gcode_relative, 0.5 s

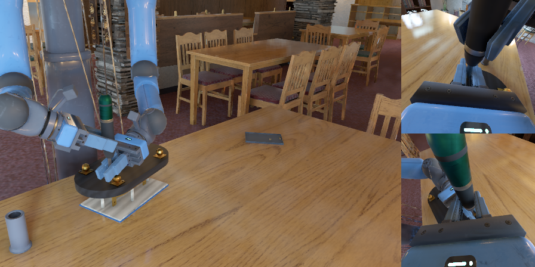R 526 -108 216, 12 88 -47, 99 -14 -2, 30. L 534 -125 139, 44 -85 -30, -89 -46 2, 14. Base. Camera 1291 -403 573, -74 55 -38, 58 81 3

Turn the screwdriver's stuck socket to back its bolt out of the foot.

T1 G91 G1 X2.1 Y1.6 Z0.3 A-0.4 B1.5 C0.0 S0.0
T2 G91 G1 X0.5 Y0.2 Z-0.6 A-0.4 B0.9 C2.3 S0.0
